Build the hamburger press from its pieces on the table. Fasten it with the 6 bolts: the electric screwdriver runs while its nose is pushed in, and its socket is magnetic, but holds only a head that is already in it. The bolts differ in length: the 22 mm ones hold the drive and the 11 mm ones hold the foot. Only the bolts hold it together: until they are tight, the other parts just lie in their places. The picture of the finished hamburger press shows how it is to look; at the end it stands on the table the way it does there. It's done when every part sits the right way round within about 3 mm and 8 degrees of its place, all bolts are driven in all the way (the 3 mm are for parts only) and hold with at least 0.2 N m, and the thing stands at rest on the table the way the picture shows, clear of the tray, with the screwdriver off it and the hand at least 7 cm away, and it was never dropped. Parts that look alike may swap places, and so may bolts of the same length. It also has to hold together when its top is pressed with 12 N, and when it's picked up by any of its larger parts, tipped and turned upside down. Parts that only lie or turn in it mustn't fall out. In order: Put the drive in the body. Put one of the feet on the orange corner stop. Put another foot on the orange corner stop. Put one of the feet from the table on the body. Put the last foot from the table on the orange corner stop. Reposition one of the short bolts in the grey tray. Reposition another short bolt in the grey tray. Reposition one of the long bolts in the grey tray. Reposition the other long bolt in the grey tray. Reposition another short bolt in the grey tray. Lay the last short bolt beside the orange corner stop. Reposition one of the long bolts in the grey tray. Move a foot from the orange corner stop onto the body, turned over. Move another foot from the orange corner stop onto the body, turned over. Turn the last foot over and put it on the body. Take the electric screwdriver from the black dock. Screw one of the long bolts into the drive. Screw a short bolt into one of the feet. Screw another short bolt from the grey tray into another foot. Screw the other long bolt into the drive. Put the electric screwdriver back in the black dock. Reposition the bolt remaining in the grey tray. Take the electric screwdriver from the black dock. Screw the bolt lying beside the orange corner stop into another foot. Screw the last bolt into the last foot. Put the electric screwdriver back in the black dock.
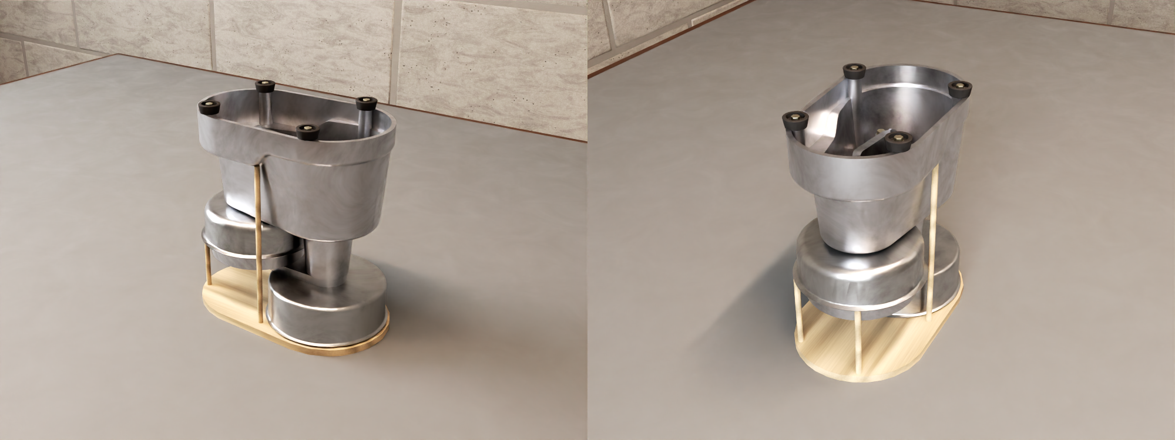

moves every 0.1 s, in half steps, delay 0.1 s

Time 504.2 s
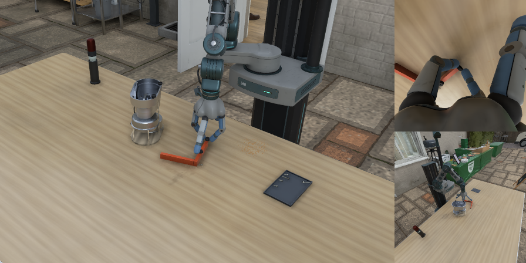C533 R514717574498600497595501467014t500484658i622500640m500517658r378500640e522594619

R499500494
hold
R497498497
hold
Rm500498499
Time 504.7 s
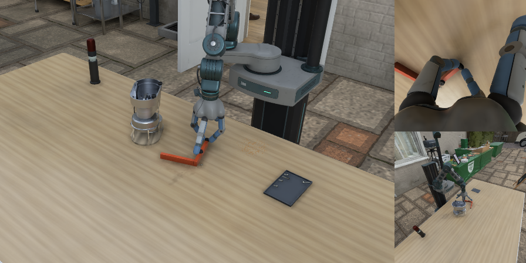C533 R513717573498600497595501467012t500485657i622500640m500516657r378500640e522595619

hold
hold
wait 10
R500490500t500499500m500501500
R498476500t500496500i501500499m500504500r499500499
R498470500t500493500i502500498m500507501r498500498
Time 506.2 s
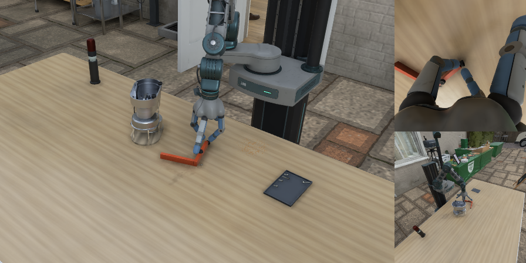C533 R513716573498600497595501467012t500485657i622500640m500515657r378500640e522594619

R500472498t500493500
R500482500t500496500i502500498r498500498
Rm500502500
hold
hold
hold
